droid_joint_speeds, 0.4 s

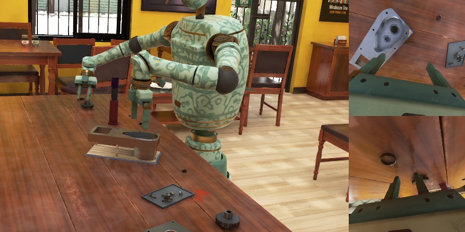R joints 48 69 -62 53 156 -79 -82, 464 -515 786, 28 59 -76, -91 43 0, 38. L joints 75 63 -66 108 120 -118 81, 464 338 932, 0 0 -100, 1 100 0, 110. Torso joints 294. Base. Camera 1019 1793 1423, -41 -87 -29, -91 41 8

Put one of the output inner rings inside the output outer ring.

[0.40, 0.13, -0.30, 0.42, -1.15, 0.14, 0.83, 0.66, 0.00, 0.00, 0.00, 0.00, 0.00, 0.00, 0.00, 0.00, 0.000, 0.000, 0.000, 0.000]
